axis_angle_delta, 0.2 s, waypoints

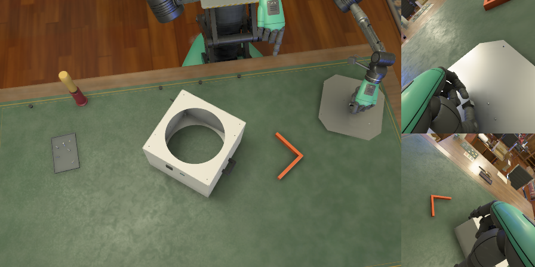R 467 15 383, 0 0 -100, 100 0 0, 72, tips 15 -12 123, 16 105 124, 6 43 75, -10 40 66, -21 39 60. L 580 389 13, -3 -5 -100, -92 39 0, 6, tips 17 -32 106, 18 -63 108, 6 -43 74, -10 -40 66, -22 -39 60. Base. Camera 1100 -295 1296, -36 5 -93, 14 99 0

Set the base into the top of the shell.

right position: 0.0 0.0 0.0; thumb: 0.0 0.0 0.0; index: 0.0 0.0 0.0; middle: 0.0 0.0 0.0; ring: 0.0 0.0 0.1; little: 0.0 0.0 0.0
left position: 0.0 0.0 -0.3; gripper: 0.6; thumb: 0.0 0.0 0.1; index: 0.0 0.0 0.0; middle: 0.0 0.0 0.0; ring: 0.0 0.0 0.0; little: 0.1 0.0 -0.1
